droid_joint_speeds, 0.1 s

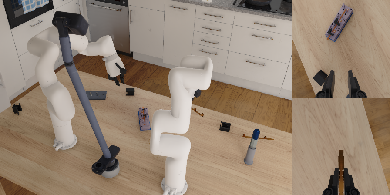R joints 18 23 -6 110 13 46 -66, 593 -192 97, 1 13 -99, 93 -35 -4, 10. L joints 23 -8 -15 132 19 55 -119, 472 214 201, -1 -31 -95, -90 42 -13, 26. Camera -847 -647 1240, 71 37 -60, 46 -89 0

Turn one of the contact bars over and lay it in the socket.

[-0.53, -0.28, 0.29, 0.22, 1.17, 0.26, -0.61, 1.00, 0.11, 0.01, 0.11, 0.02, 0.83, -0.04, 0.86, 0.70]
